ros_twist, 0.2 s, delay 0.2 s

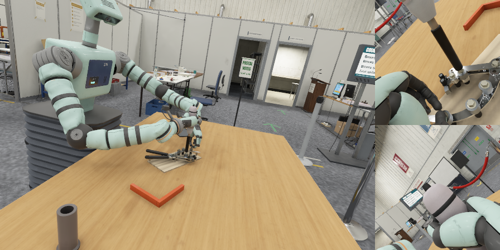R 599 -34 212, -10 99 12, 99 9 8, 0, tips 31 55 86, 16 28 62, 5 28 61. L 614 -11 43, -16 -16 -97, -71 70 0, 0, tips 15 -32 90, 16 -48 92, 5 -36 62. Base. Camera 739 -945 449, -16 94 -30, 97 21 14

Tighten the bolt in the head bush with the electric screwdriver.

right_twist: {linear: {x: 0.002, y: 0.001, z: -0.007}, angular: {x: 0.00, y: 0.00, z: 0.00}}
right_gripper: {position: 0.000}
right_thumb: {thumb_x: 0.000, thumb_y: 0.000, thumb_z: 0.000}
right_index: {index_x: 0.000, index_y: 0.000, index_z: 0.000}
right_middle: {middle_x: 0.000, middle_y: 0.000, middle_z: 0.000}
left_twist: {linear: {x: 0.000, y: 0.000, z: 0.000}, angular: {x: 0.00, y: 0.00, z: 0.00}}
left_gripper: {position: 0.001}
left_thumb: {thumb_x: 0.000, thumb_y: 0.000, thumb_z: 0.000}
left_index: {index_x: 0.000, index_y: 0.000, index_z: 0.000}
left_middle: {middle_x: 0.000, middle_y: 0.000, middle_z: 0.000}
cmd_vel: {linear: {x: 0.000, y: 0.000}, angular: {z: 0.00}}
